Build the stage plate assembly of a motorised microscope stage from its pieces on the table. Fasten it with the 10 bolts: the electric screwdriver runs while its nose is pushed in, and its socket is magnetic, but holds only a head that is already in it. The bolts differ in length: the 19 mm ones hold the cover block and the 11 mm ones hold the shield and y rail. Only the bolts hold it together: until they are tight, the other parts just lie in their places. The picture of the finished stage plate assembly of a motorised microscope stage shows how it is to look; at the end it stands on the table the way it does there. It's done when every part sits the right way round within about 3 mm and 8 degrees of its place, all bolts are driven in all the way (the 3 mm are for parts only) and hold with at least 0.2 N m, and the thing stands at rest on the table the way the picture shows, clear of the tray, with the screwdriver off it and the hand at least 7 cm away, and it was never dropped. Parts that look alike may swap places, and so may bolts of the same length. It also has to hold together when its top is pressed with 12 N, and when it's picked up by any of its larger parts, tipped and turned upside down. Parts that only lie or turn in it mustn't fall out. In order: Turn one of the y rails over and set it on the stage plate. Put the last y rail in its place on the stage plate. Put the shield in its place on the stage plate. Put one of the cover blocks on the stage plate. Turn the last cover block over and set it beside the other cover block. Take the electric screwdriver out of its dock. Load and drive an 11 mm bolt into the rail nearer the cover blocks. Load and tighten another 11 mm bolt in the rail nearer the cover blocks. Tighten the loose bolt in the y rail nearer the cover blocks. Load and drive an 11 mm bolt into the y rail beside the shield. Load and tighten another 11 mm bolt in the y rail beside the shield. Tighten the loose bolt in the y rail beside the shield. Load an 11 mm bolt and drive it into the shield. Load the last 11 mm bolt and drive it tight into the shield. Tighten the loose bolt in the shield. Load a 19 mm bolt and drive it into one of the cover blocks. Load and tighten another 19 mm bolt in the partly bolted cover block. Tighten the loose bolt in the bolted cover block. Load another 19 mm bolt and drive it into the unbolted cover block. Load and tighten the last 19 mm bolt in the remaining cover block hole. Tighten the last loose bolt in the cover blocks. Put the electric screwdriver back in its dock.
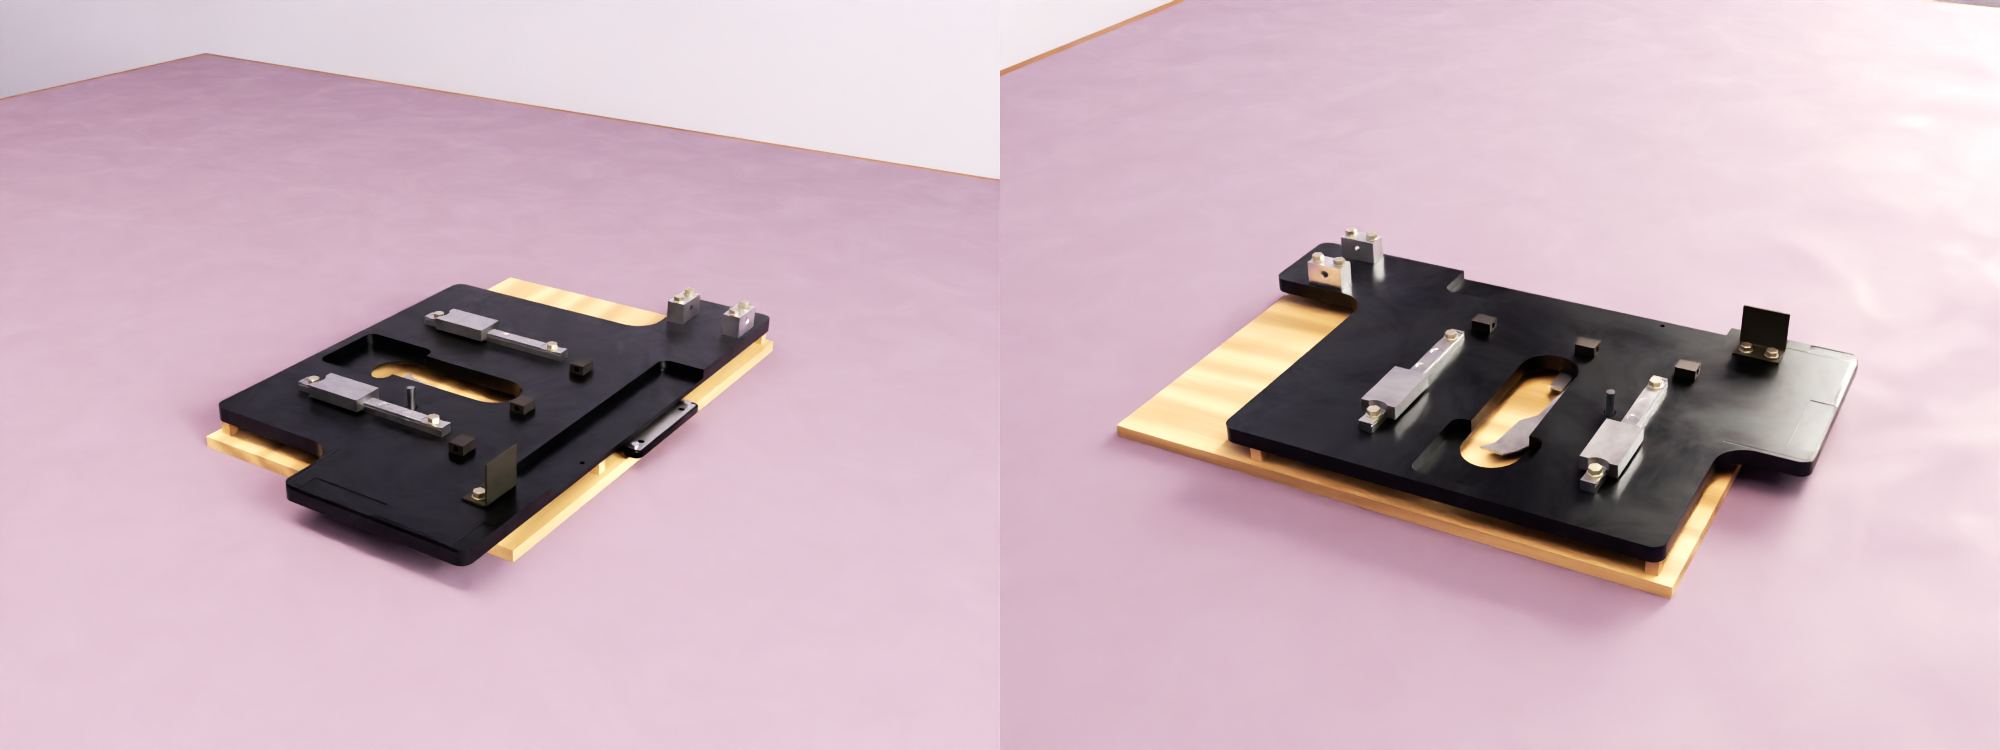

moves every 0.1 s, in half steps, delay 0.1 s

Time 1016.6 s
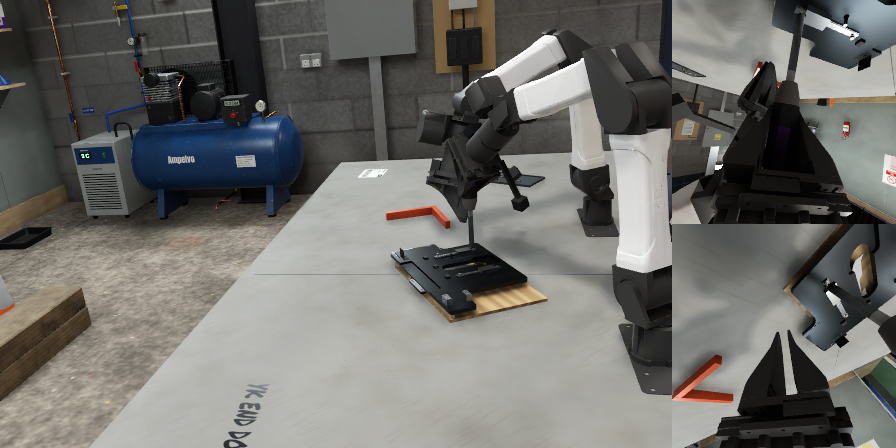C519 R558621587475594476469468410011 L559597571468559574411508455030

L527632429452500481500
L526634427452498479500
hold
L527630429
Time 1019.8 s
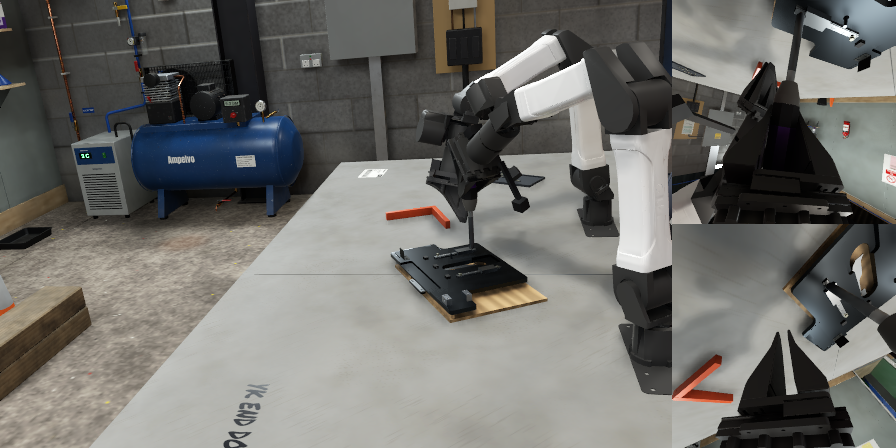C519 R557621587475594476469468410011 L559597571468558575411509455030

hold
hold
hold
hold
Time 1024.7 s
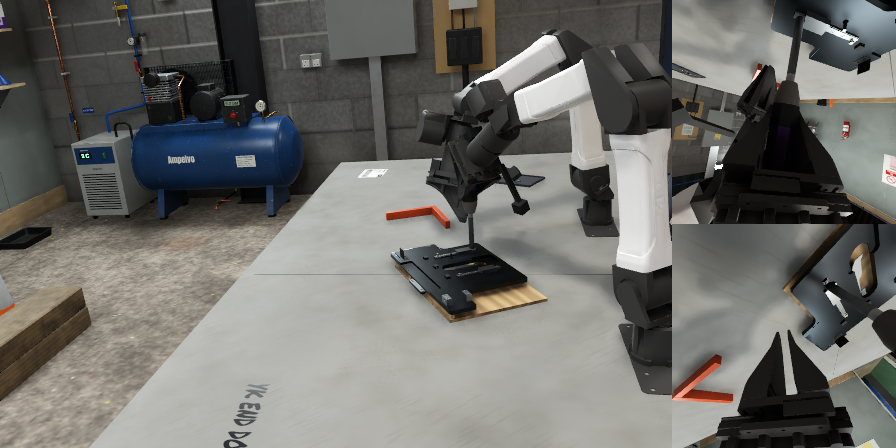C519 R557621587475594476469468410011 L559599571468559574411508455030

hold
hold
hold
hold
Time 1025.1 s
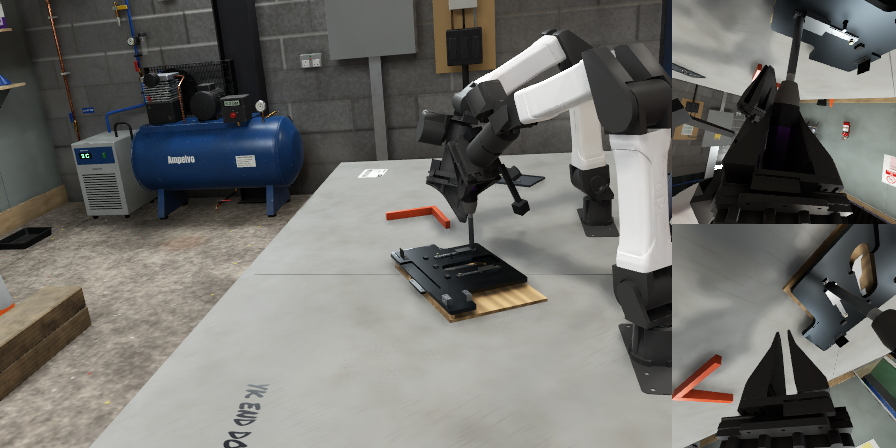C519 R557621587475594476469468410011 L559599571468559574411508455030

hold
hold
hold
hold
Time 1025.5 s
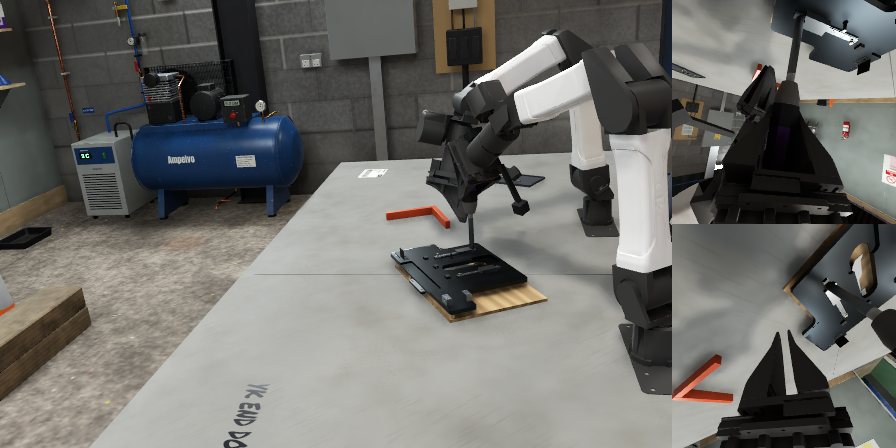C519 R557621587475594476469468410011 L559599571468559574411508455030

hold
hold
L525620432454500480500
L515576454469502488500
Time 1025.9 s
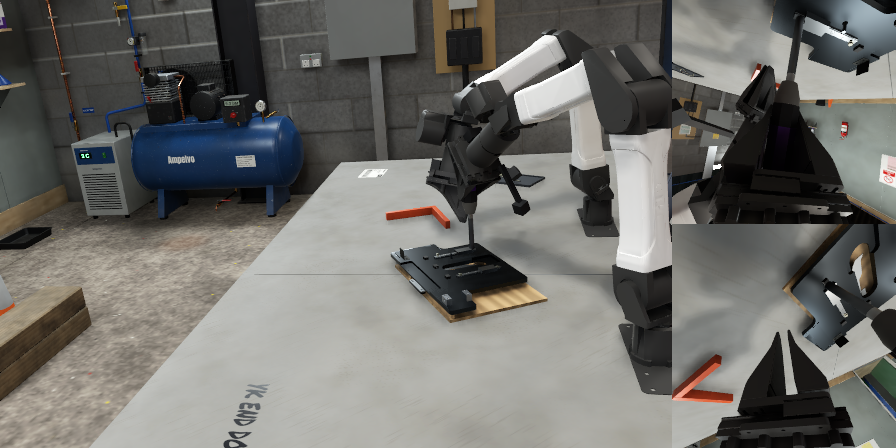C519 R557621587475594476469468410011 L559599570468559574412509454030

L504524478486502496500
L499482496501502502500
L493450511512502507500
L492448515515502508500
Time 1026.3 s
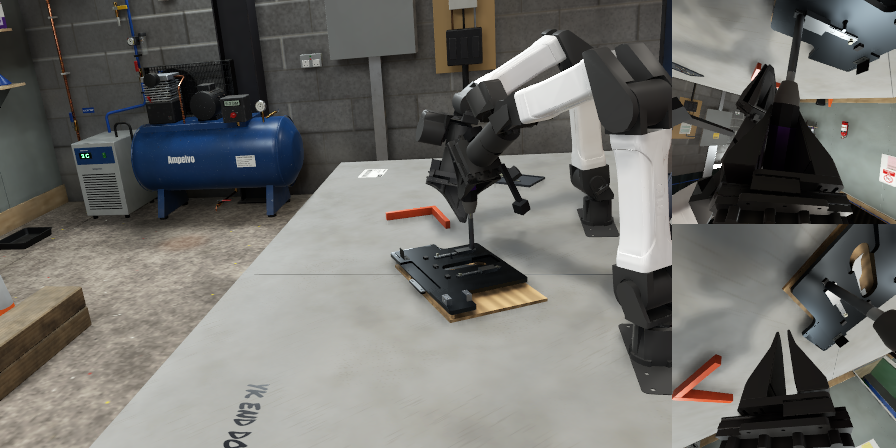C519 R557621587475594476469468410011 L559598570467558574412509454030

L493450517
hold
hold
hold
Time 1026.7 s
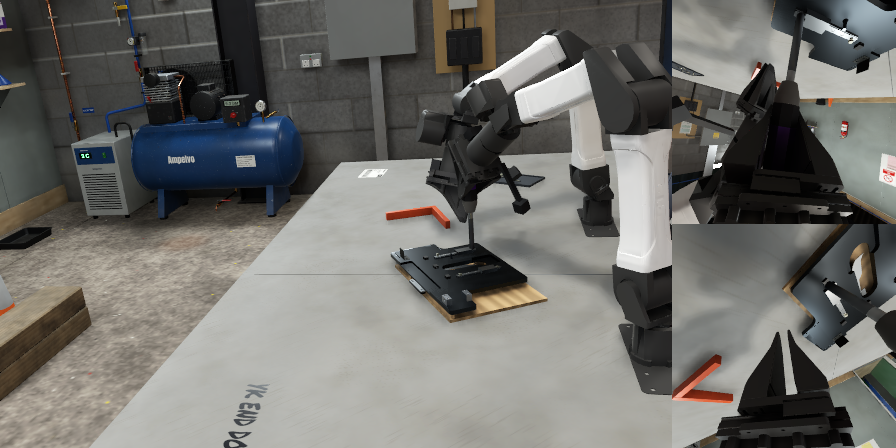C519 R557621587475594476469468410011 L558597570467558575412509454030

hold
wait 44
R500500506501502502500 L494438514515504508500
R520490519498500501500 L496404516519504509500
R539480532493498498500 L486386515521502508500
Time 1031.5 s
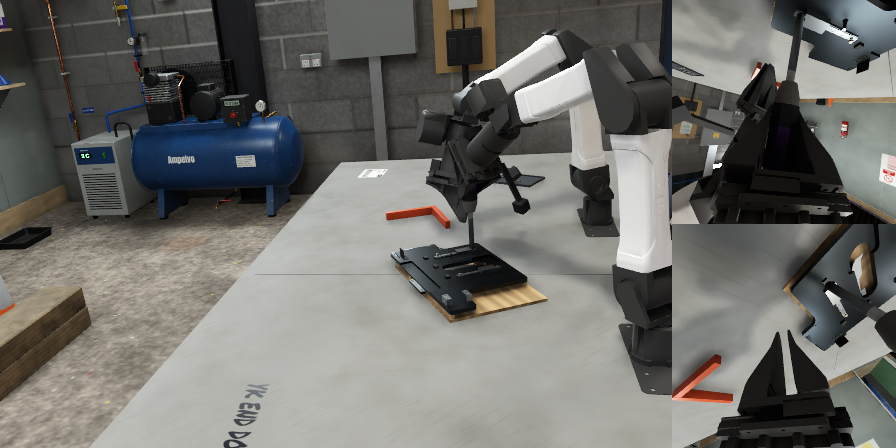C519 R557621588475594476469468410011 L558597570467558575412509454030

R556468548489496497500 L466386510517498507500
R540462542475496495500 L439402506515492508500
R488464510453492491500 L412440493513486509500
R437476471433490487500 L396480481509480508500
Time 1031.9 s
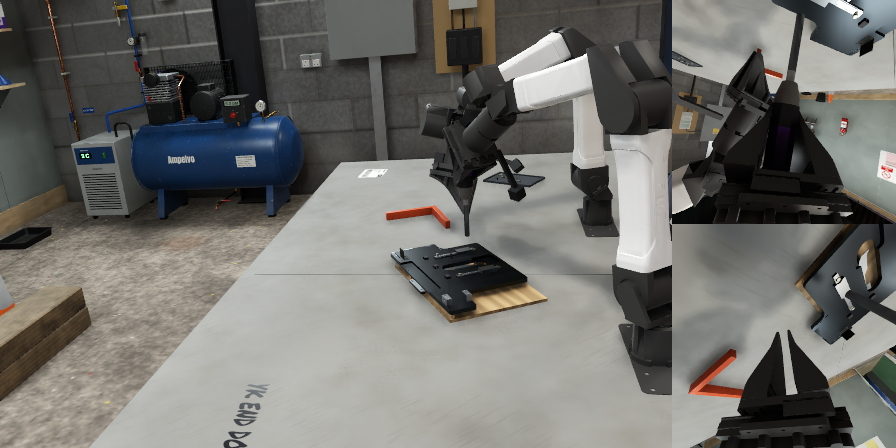C519 R561618594474593473467465412011 L555589571465555576412510453030

R395484442416492486500 L397504477504478507500
R377496426413494489500 L410510485503480510500
R395504417422494492500 L430508496505486509500
R415506413441494497500 L449502505507490510500
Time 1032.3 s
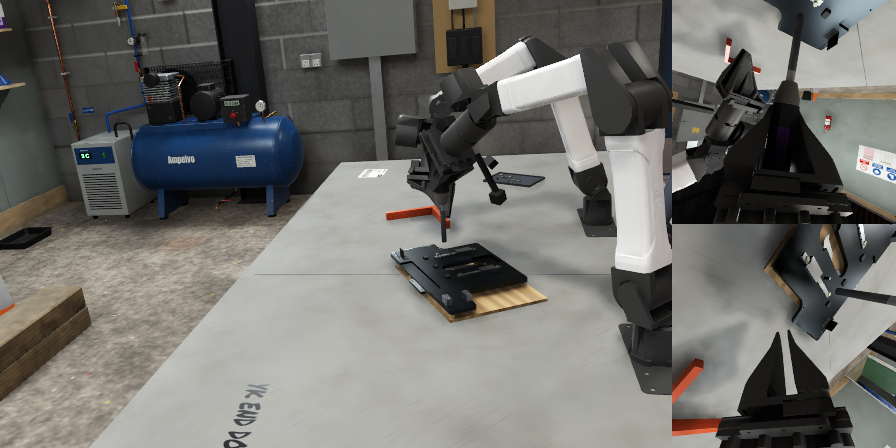C519 R547618590481582446466443425011 L542592566457557570418509443030

R429508417463498501500 L464496513
R438510425 L474492516
R448510432489500505500 L477492515
R457508446
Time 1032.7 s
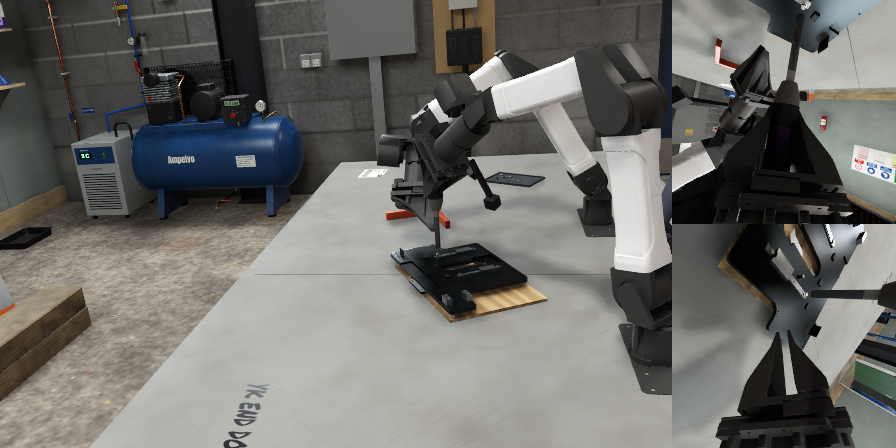C519 R539621580484572433466432435011 L540594565455557569420508441030

R464508463
R470506476
hold
hold
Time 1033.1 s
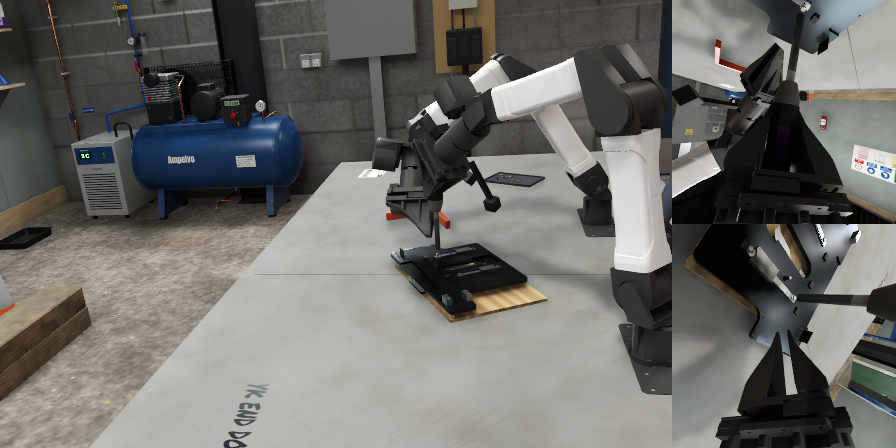C519 R536622575483571432467431436011 L539594565455557569420508441030

R483504491496500501500
hold
hold
hold
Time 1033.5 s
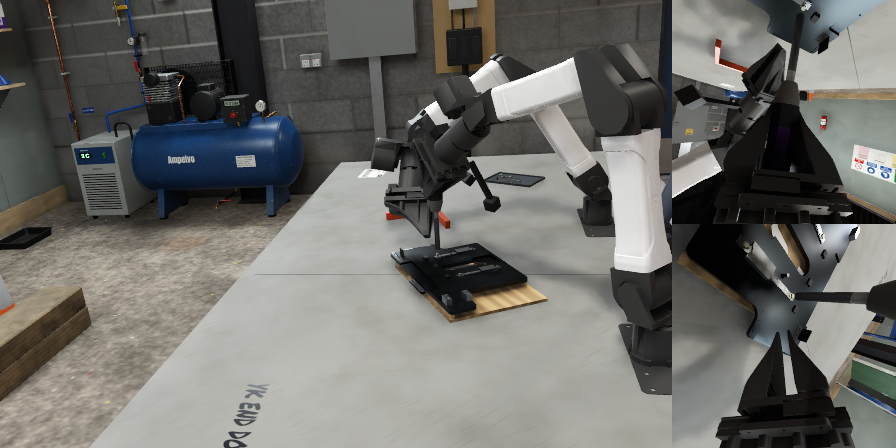C519 R535622575483571432466431436011 L539594565455557569420508441030

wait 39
L479482515
hold
hold
hold
hold
hold
hold
hold
L480478516
L479468521512500511500
L480458525514502512500
L481458527
L481458527
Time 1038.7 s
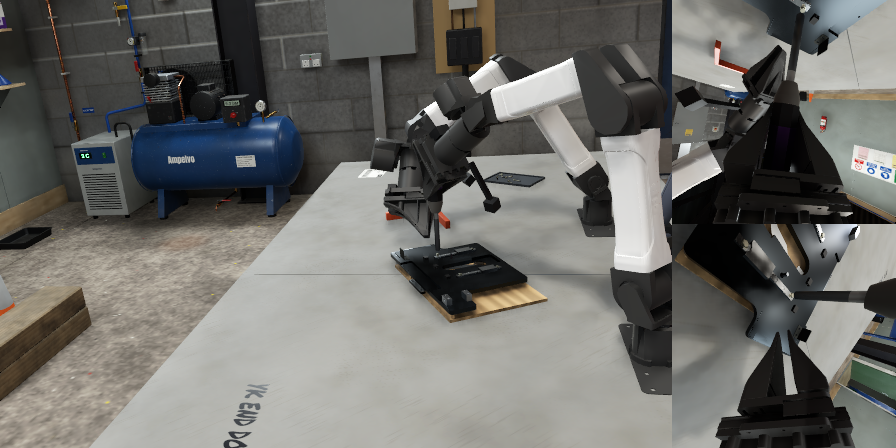C519 R535622575483571432467431436011 L539594565456557569419508441030

L481460527512502513500
L481462527
R491504492
hold
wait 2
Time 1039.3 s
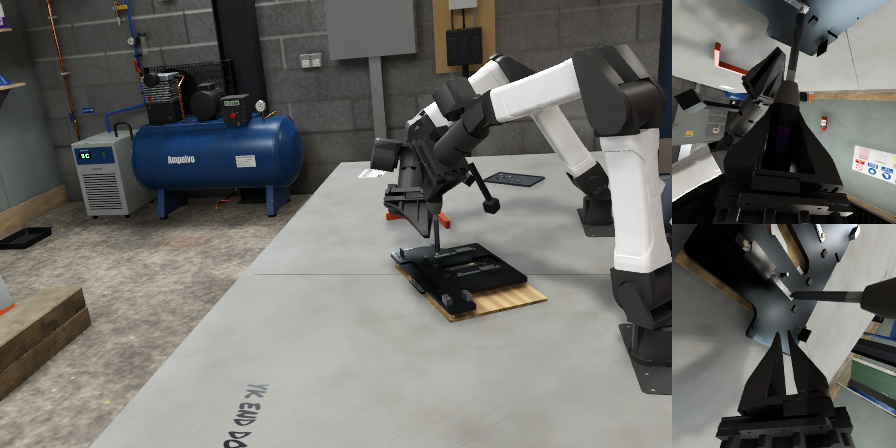C519 R535622575483571432467431436011 L540595565456558569419508442030

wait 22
R491504492
hold
hold
hold
hold
hold
hold
hold
hold
hold
hold
hold
hold
hold
hold
hold
hold
hold
hold
hold
hold
hold
L482466524511500509500
L484476522511500507500
L485482521510500505500
L484484522
L485482521510500505500
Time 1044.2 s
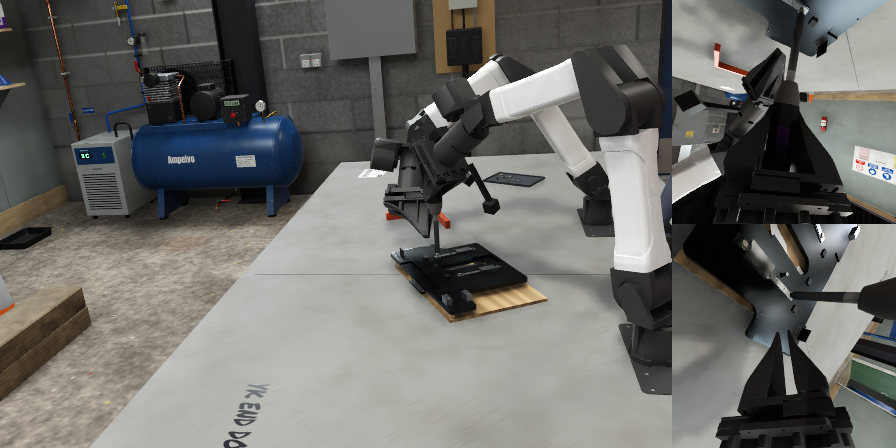C519 R535622575483571432467431436011 L539596565456558569419508442030

hold
L485478521511500507500
L485476521
hold
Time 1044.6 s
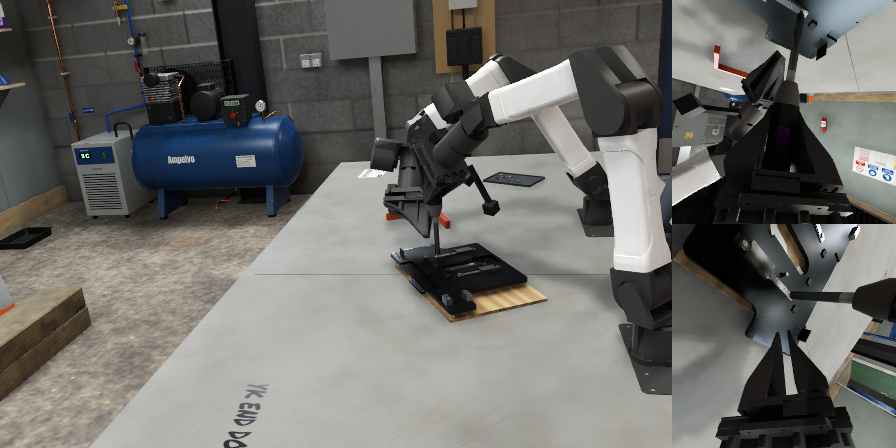C519 R535622575483571432467431436011 L539597565456559568419508442030

hold
hold
hold
hold
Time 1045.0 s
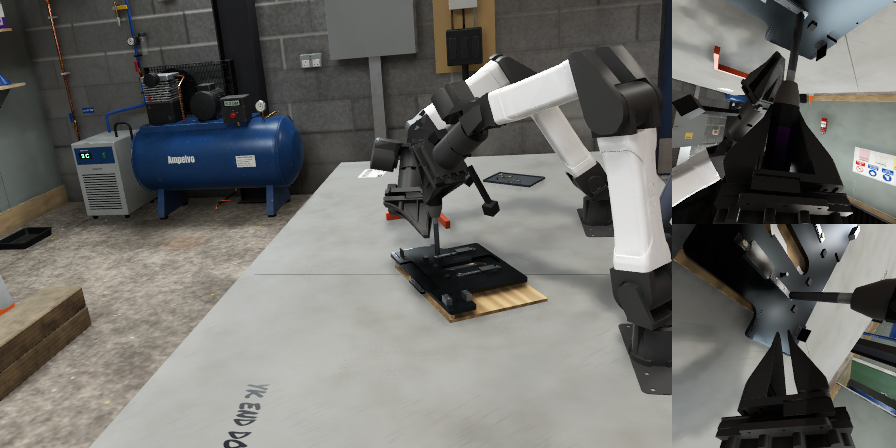C519 R535622575483571432467431436011 L539597565456559568419508442030

hold
hold
hold
hold
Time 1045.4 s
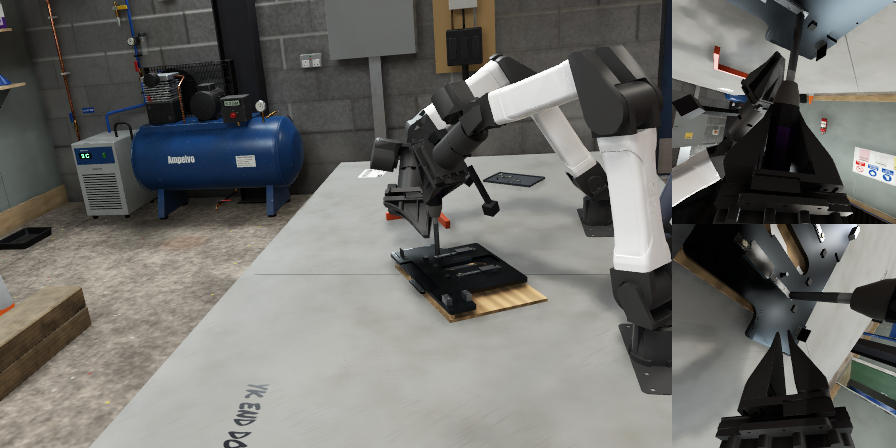C519 R535622575483571432467431436011 L539597566456559568419508442030

hold
hold
hold
hold
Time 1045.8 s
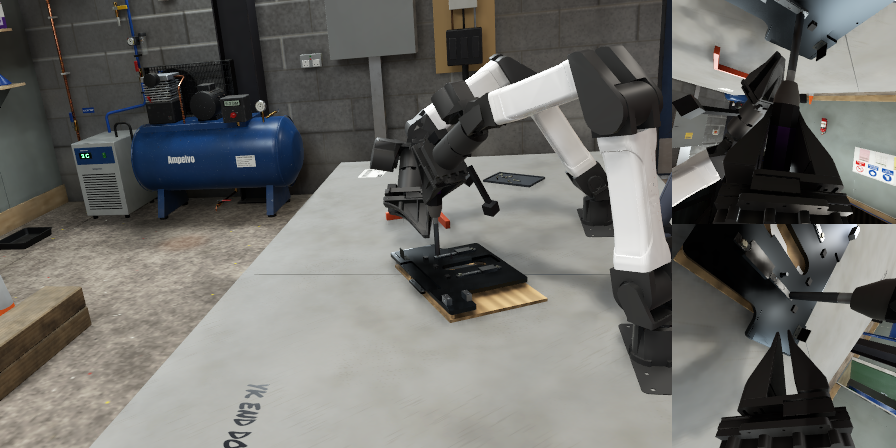C519 R535622575483571432467431436011 L539597566456559568419508442030

hold
hold
hold
hold
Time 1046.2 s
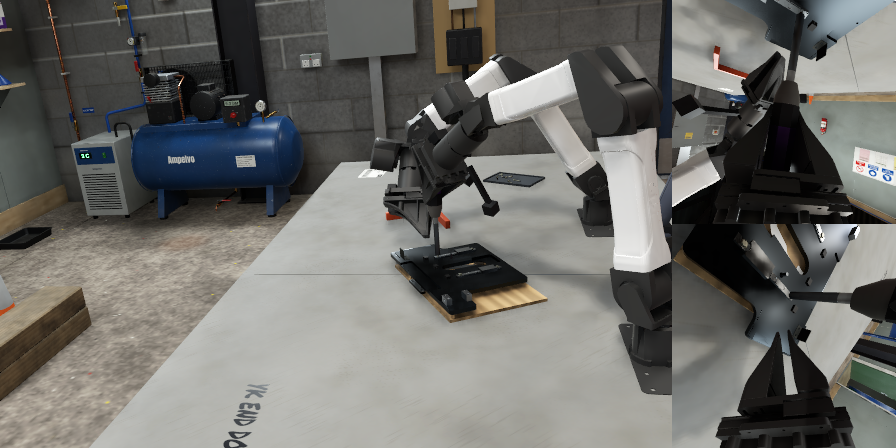C519 R535622575483571432467431436011 L539597566456559568419508442030

hold
hold
hold
hold
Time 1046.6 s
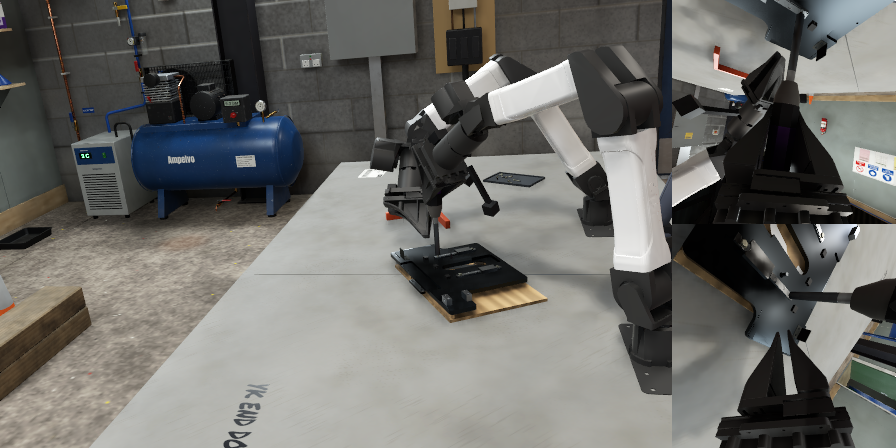C519 R535622575483571432467431436011 L539597566456559568419508442030

hold
hold
hold
hold
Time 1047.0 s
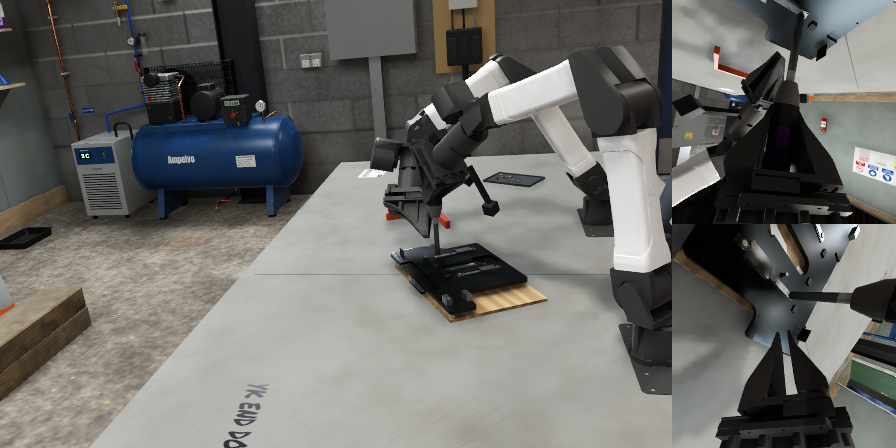C519 R535622575483571432467431436011 L539597566456559568419508442030

hold
hold
hold
hold
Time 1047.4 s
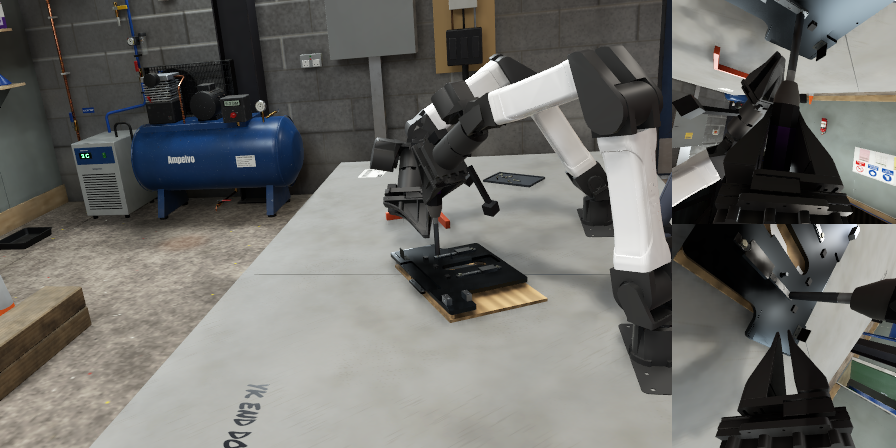C519 R535622575483571432467431436011 L539597566456559568419508442030

hold
hold
hold
hold
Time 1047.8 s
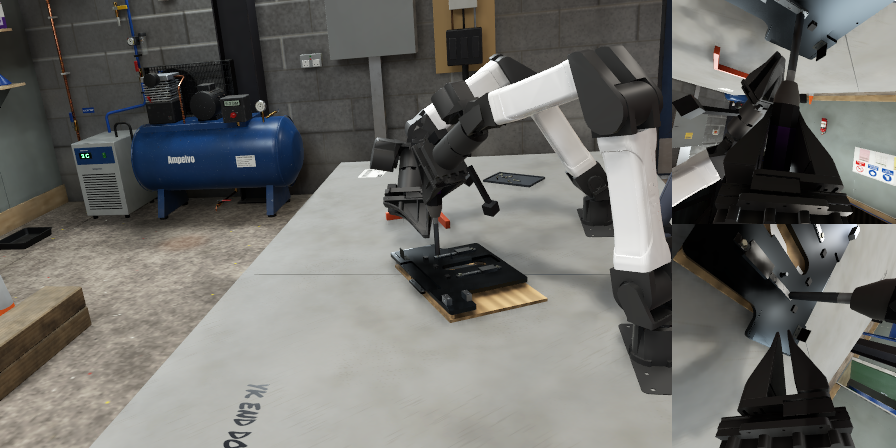C519 R535622575483571432467431436011 L539597566456559568419508442030

hold
hold
hold
hold
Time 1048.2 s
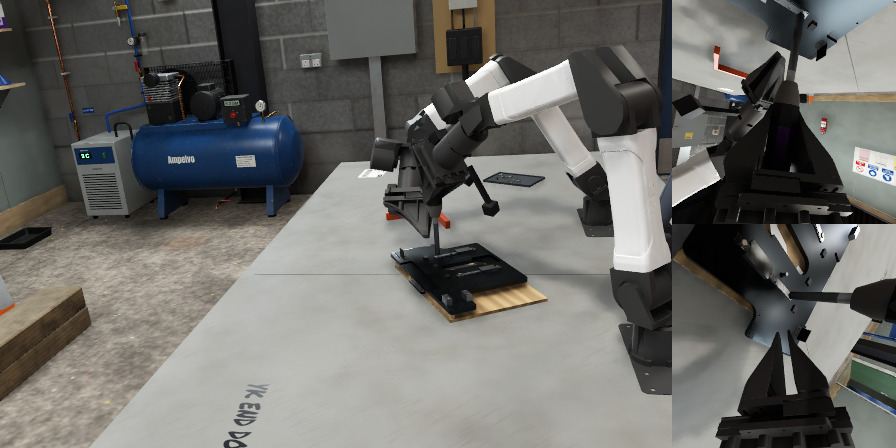C519 R535622575483571432467431436011 L539597566456559568419508442030

hold
hold
hold
hold
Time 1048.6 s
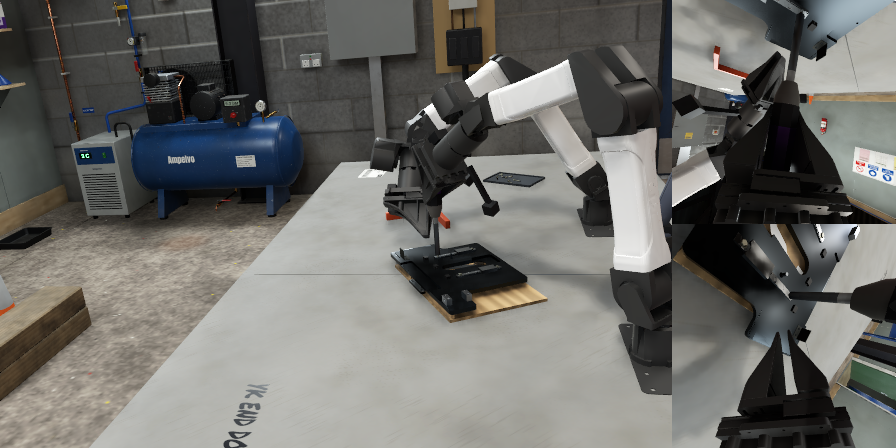C519 R535622575483571432467431436011 L539597566456559568419508442030

hold
hold
hold
hold
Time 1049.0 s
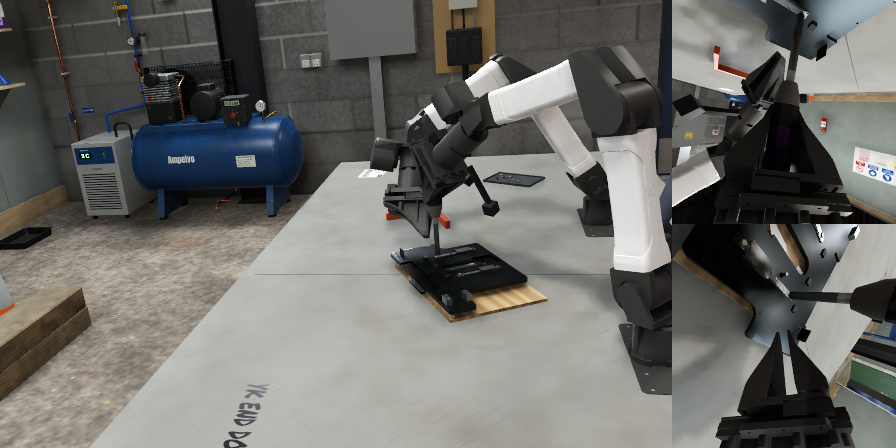C519 R535622575483571432467431436011 L539597566456559568419508442030

R500498500 L490482516508500506500
R515482516494500502500 L497504503500500500500
R531466541 L505534488490500495500
R546454570495500504500 L512570471479500485500
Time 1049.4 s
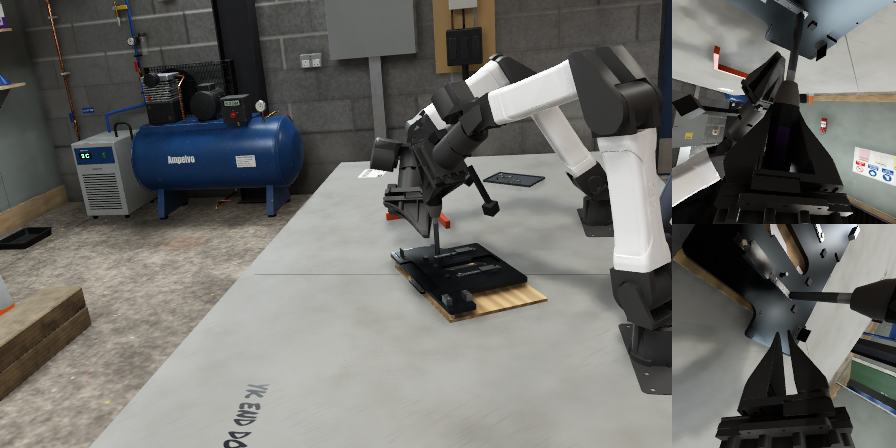C519 R535622575482571432467431436011 L539597566456559568419508442030

R550452604497504505505 L523602458466500479500
R532468634508510506500 L530624447461500474500
R512492651516514506500 L534636440456500472500
R501510656522516504497 L535636437
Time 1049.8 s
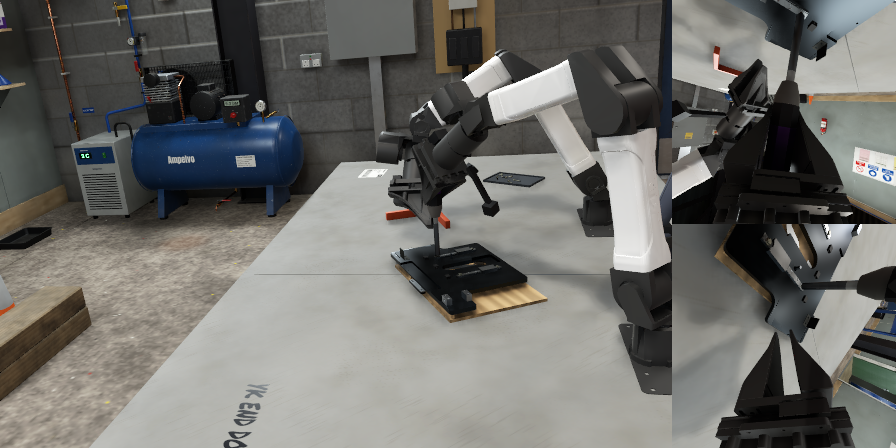C519 R538619587479571433465430437016 L539598565457559568419508442030

R495516662528518502500
R490512668532518503500 L537632437
R497518670532518501500
R515526669532518497500 L539630434
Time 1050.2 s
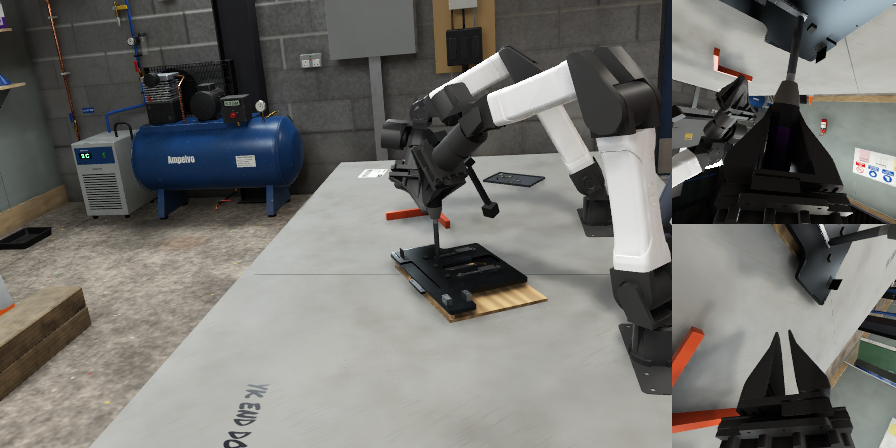C519 R537618609470575442460434436013 L539599565457560568419508442030

R533530665531518493500
R545528664531518491500
R549524663530518489500 L539630436
R553522662530518489500
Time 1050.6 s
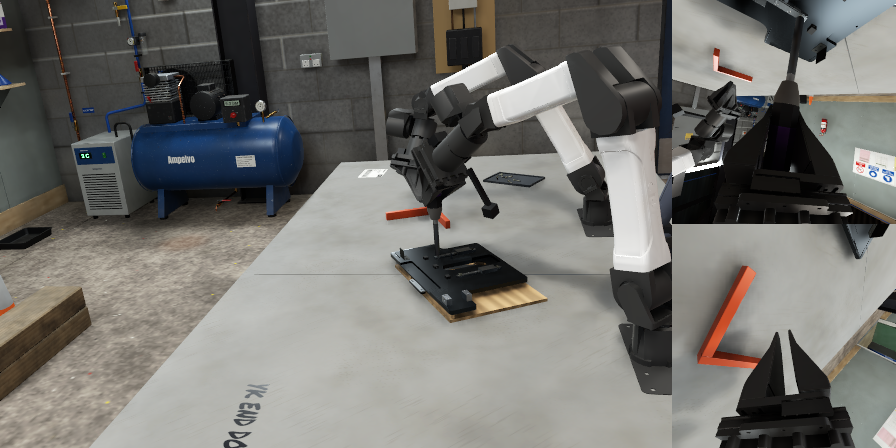C519 R539620632463582456453443433013 L539599565457560568419508442030

R562524659529518487500 L539630436
R576524655527518486500
R587524651526518484500 L539632436
R591520648524516482500
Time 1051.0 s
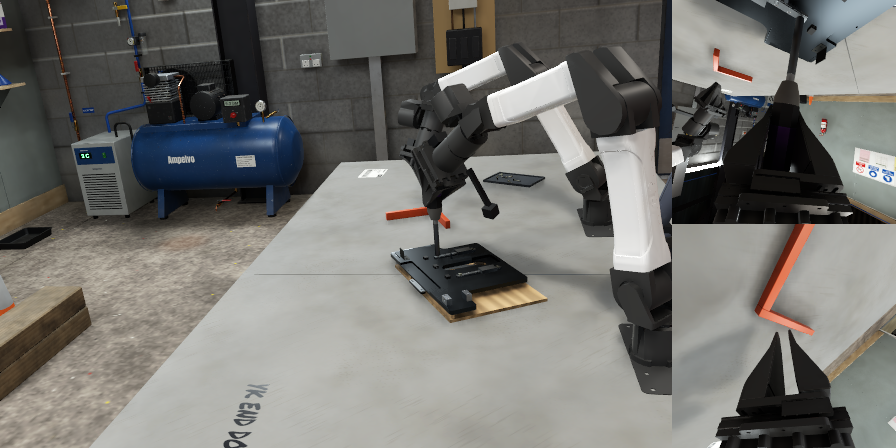C519 R546621654461587471444452432013 L540599565457560568419508442030

R594516645524516482500
R598514640523514480500
R607514635521514479500
R618514627520514477500
